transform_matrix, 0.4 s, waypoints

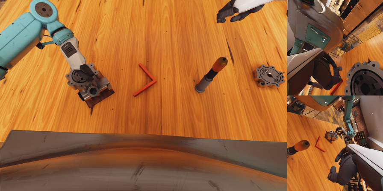R 531 -245 283, 35 12 -93, -23 97 3, 10, tips 17 30 107, 18 64 108, 7 44 74. L 382 206 152, -9 -32 -94, 81 53 -26, 1, tips 18 -35 106, 19 -56 108, 6 -45 63. Base. Head 3 66. Camera 123 3 592, 40 2 -92, 4 -100 0
right matrix: -0.907 -0.232 0.351 0.531 -0.204 0.972 0.116 -0.245 -0.368 0.034 -0.929 0.283; gripper: 0.010; thumb: 0.017 0.030 0.107; index: 0.018 0.064 0.108; middle: 0.007 0.044 0.074
left matrix: -0.583 0.808 -0.091 0.382 0.786 0.531 -0.318 0.206 -0.209 -0.257 -0.944 0.152; gripper: 0.001; thumb: 0.018 -0.035 0.106; index: 0.019 -0.056 0.108; middle: 0.006 -0.045 0.063
base: 0.000 0.000 0.000
head: 0.044 1.159

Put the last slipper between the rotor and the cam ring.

right matrix: -0.908 -0.231 0.350 0.531 -0.203 0.972 0.115 -0.245 -0.367 0.033 -0.930 0.283; gripper: 0.009; middle: 0.006 0.044 0.074
left matrix: -0.427 0.897 -0.114 0.396 0.847 0.352 -0.399 0.250 -0.318 -0.267 -0.910 0.142; gripper: 0.000; thumb: 0.018 -0.039 0.104; index: 0.020 -0.052 0.105; middle: 0.006 -0.045 0.062
